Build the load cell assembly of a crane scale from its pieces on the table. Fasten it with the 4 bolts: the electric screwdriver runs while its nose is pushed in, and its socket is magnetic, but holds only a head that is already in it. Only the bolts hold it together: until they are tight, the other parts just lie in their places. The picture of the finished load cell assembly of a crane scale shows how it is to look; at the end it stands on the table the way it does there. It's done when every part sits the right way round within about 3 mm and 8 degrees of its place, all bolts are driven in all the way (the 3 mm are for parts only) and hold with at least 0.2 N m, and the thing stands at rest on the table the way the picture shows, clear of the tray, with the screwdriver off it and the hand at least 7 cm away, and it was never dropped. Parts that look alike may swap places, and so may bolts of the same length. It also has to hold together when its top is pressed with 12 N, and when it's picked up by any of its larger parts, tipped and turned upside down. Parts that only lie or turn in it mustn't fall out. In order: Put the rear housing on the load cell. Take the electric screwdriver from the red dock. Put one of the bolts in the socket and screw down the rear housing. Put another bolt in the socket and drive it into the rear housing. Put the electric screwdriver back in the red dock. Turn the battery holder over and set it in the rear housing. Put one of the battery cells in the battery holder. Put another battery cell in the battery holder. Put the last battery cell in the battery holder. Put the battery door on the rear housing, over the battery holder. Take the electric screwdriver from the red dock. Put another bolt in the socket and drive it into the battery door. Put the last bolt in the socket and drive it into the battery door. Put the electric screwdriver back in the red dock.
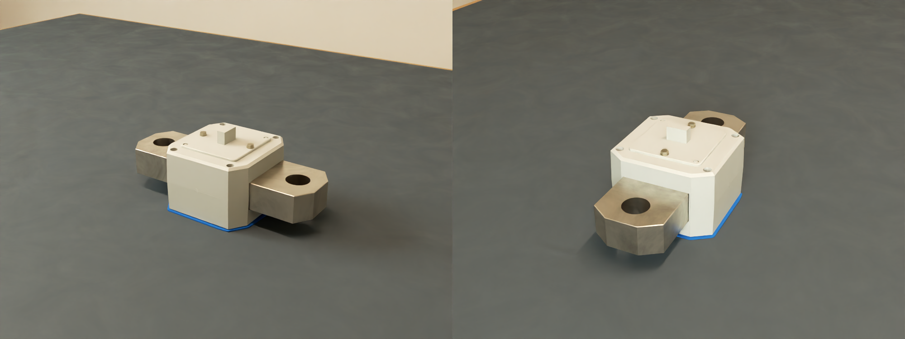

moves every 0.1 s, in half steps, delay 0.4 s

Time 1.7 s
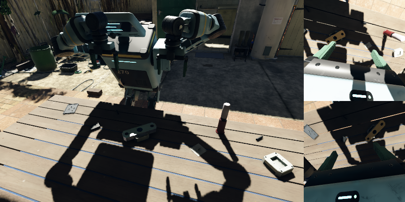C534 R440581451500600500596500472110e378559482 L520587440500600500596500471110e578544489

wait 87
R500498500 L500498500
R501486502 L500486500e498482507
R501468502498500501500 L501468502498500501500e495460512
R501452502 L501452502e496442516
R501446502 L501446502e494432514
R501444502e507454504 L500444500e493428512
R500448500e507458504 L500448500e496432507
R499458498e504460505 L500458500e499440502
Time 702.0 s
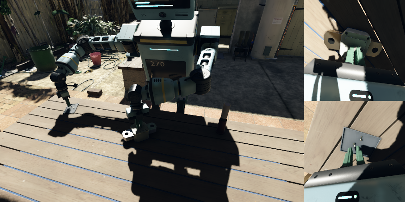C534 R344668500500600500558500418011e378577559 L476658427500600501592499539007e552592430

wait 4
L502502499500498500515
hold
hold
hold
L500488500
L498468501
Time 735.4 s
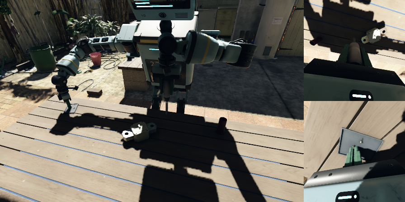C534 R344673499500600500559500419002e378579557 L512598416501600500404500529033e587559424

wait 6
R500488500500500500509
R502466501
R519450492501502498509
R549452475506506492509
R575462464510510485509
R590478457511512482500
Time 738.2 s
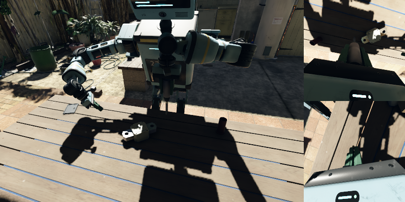C534 R420654464558580514522500403002e379592530 L512598416501600500404500529033e587559424

R598486449501516475500
R594486450499516475500e522526460
R594484450499516475500
R592484450499516475500
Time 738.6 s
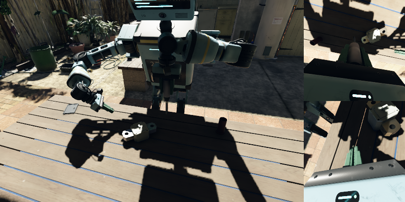C534 R441650453573568509511500401002e383598521 L512598416501600500404501529033e587559424

R592486452499516475500
R593486448497516476500
R595488447497516476500
R593486448497516476500e541538461
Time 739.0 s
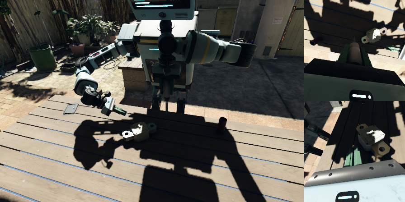C534 R459647443584555501501500400002e386602514 L512598416501600500404500529033e587559424

R591484448495516476500
R591486448495516476500
R590486451495516476500
R590482451494516479500
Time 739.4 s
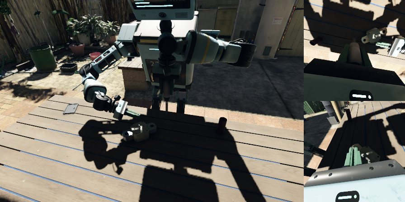C534 R482644431593536489488500401002e397613504 L512598416501600500404501529033e587559424

R577478457493514483500
R554472472495508491500
R531476485499504496500
R511486495
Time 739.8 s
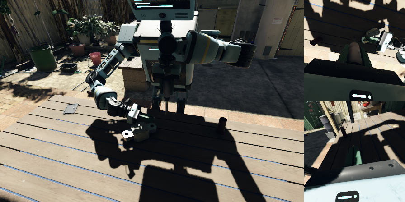C534 R502640420596519478477500403002e409623496 L512598416501600500404501529033e587559424

R502498499
hold
R500500500
hold
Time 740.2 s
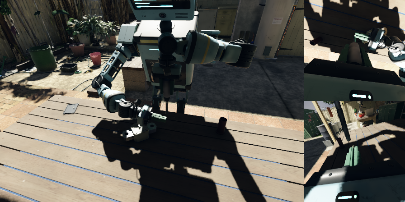C534 R513635415595512472472500404002e414624492 L512598416501600500404500529033e587559424

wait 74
R502490506
R503480510
R502482508
R503488503
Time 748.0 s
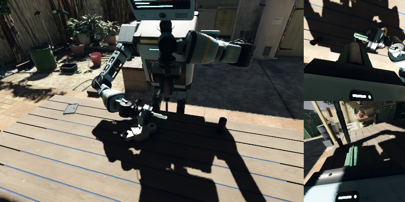C534 R513635415595512472472500404002e414624492 L512598416501600500404500529033e587559424

R502490499
R500492500
R500494500
hold
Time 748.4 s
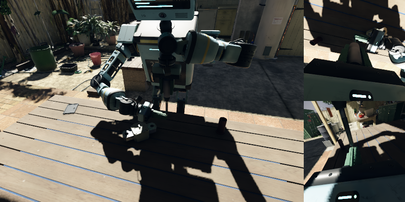C534 R513632416595512472472500404002e413622492 L512598416501600500404500529033e587559424

hold
hold
R499498502
R499498504499500498509
R499498504
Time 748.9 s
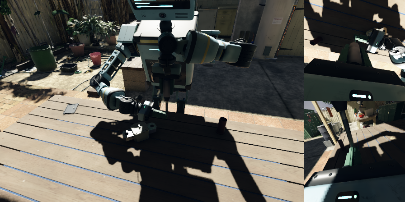C534 R513631416595513472472500404002e412621491 L512598416500600500404500529033e587559424

hold
R499496502
R499494502
R501492502500500500509
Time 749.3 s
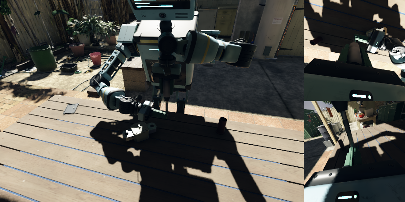C534 R513631416595512472472500404003e412622492 L512598416501600500404500529033e587559424

R502490499
R500488500
R500488500
R500490500
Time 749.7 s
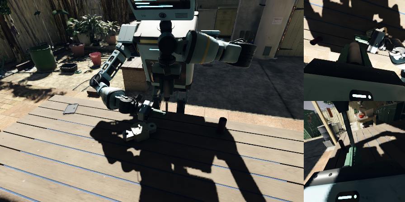C534 R513630417595512472472500404003e412621492 L512598416501600501404500529033e587559424

hold
R500500500
R500506500
R500506500
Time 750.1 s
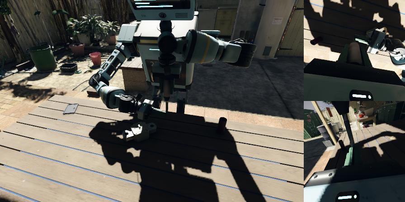C534 R513629417595513472472500404003e411620491 L513598416501600500404501529033e587559424

hold
hold
hold
hold
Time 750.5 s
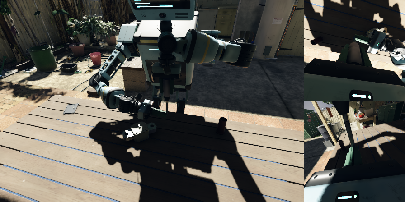C534 R513630417595513472472500404002e411621492 L512598416501600500404501529033e587559424

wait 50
R502498499499500498516
hold
hold
hold
hold
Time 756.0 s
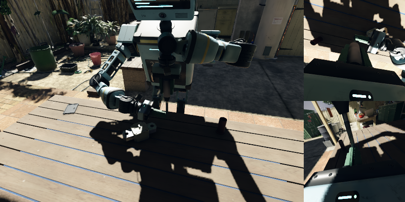C534 R513630417595512472472500404002e412621492 L512598416501600500404501529033e587559424

hold
R501504502
R500512500
R500520500
R501520502
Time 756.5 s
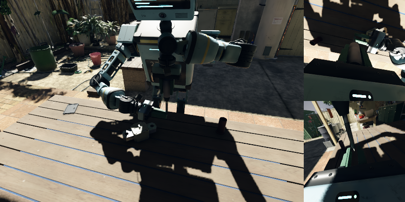C534 R513630417595511472472500404018e412622492 L512598416501600500404500529033e587559424

R501516502
R500508500
hold
hold
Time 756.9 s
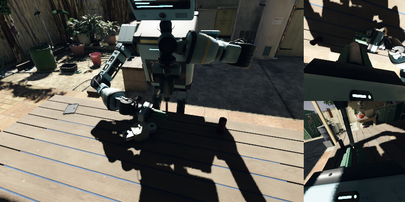C534 R513633417595511472472500404018e413623493 L512598416501600500404500529033e587559424

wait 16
R488500503e488490503 L491504505500502500500
R465498510 L474514510500504500500
R443496519500500506500 L453526518500506500500
R429500527504502515500 L437538527500510500500
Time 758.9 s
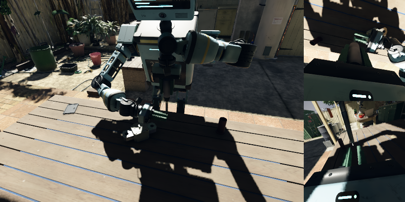C534 R513634417595511472472500404018e414624493 L512598416501600500404500529033e587559424

R420506532508504529500 L430544531500512500500
R417520537515504546500 L430544531500512500500
R416524539518506555500 L433540528501510502500
R414524542521508556500 L441540526501510502500
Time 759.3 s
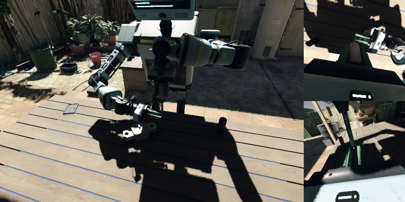C534 R505634420595515472472500404018e408622496 L505603419500600500405500532033e582561423

R413524544521508558500 L448540523498510501500
R411524547524508560500 L456540519498508501500
R410524547526510559500 L470538513
R407522546525510557500 L487534506
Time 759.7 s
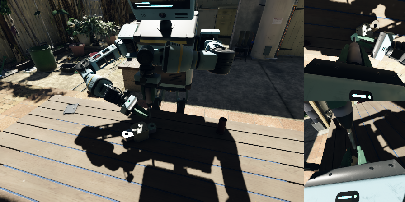C534 R486638428582549471467500405018e392601501 L490613425500600501408500540033e568565424

R403520547526516553500 L498524501
R401518552527524548500e490462515 L500512500
R399516554524534541503
R401514552522544531500
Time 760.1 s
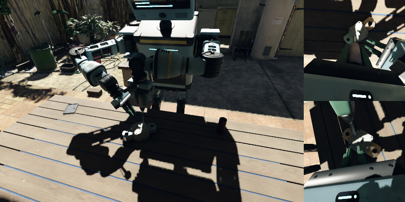C534 R467644438552583478460500408018e386582504 L482622429500600500410500544033e559570425

R404514551519552524496
R410516549517556514500e482496553
R415514545513560509500 Le501494502
R417512543510560507500
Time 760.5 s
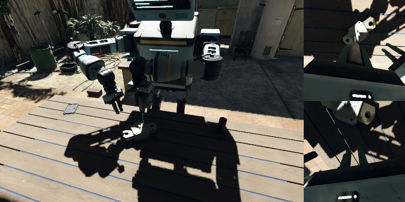C534 R442647450516598488438500422021e382574511 L482624429500600500410500544033e559572425

R419512542510560505500
R422514546511560503500
R422510546511560503503 L500496500
R424512545511560501500
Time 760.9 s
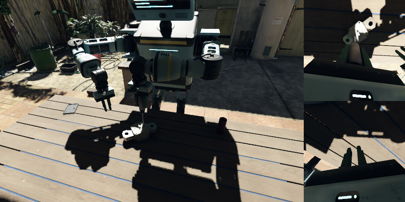C534 R425650459504600493413500451017e379573520 L482624429500600500410500544033e559572425

R425512545511562501495
R425510543510562499500
R424510541510560497500
R425510543510560497500
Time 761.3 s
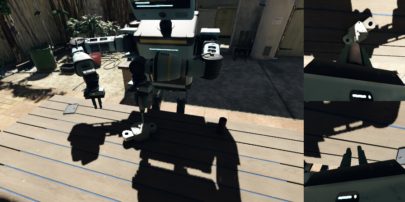C534 R408653468501600500400501495020e377574534 L482624429500600500410500544033e559571425

R425510545509560495500
R424510545509560495500
R425512543508560493503
R427512542507560494500
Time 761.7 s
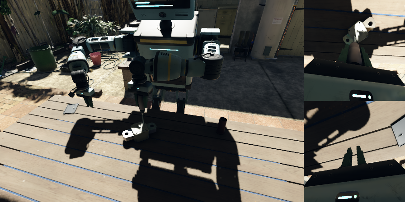C534 R391655478504600507409501541015e377576545 L482624429500600500410500544033e559571425

R426512540506560492497
R426512538504560493500
R431518535504554493500
R439526532502548493500
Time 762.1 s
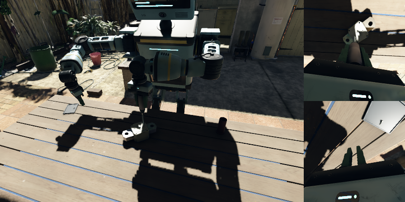C534 R375658487513599509437501577015e377576554 L482624429500600500410500544033e559571425

R456532521501534496500
R478536511
R495530504500504500500
R500516500
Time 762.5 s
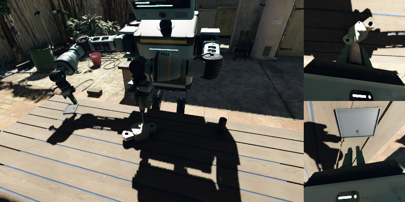C534 R359661495522597505475500597012e378577557 L482624429500600500410500544033e559571425

hold
hold
hold
hold
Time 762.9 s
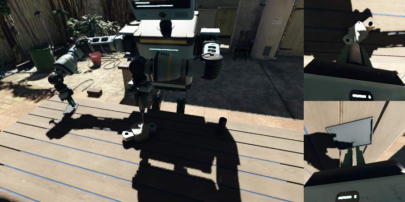C534 R355668498524597503487500599012e378578554 L482624429500600500410500544033e559571425

hold
hold
hold
hold
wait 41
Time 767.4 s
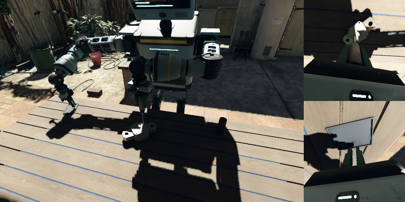C534 R355668497524597503486500599012e378578554 L482624429500600500410500544033e559571425

hold
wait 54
L500500500
L498504501
L498510501
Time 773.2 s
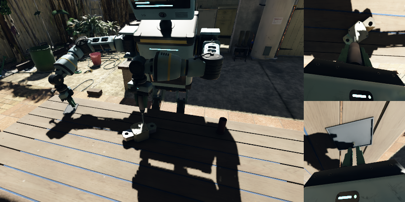C534 R355668497524597503486500599012e378578554 L482624429500600500410500544033e559571425

hold
hold
L498498501
hold
L500498500
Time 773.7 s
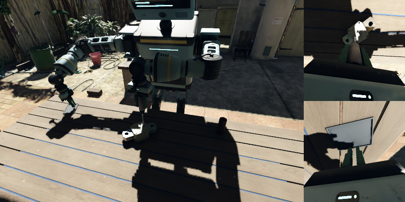C534 R355668497524597503486500599012e378578554 L482626429500600500410500544033e559572425

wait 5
L500500500
L500502500
L502502501
hold
L502500499
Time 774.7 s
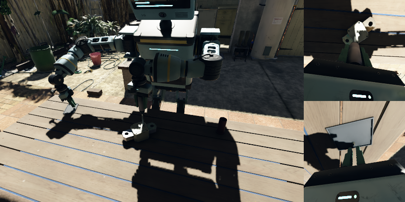C534 R355668497524597503486500599012e378578554 L481626429500600500410500544033e558572426

L502500499
hold
L500502500
L500504500
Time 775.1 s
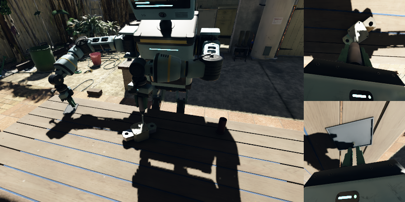C534 R355668497524597503486500599012e378578554 L482626429500600500410500544033e559573425

L500506500
L500506500
L500506500
hold
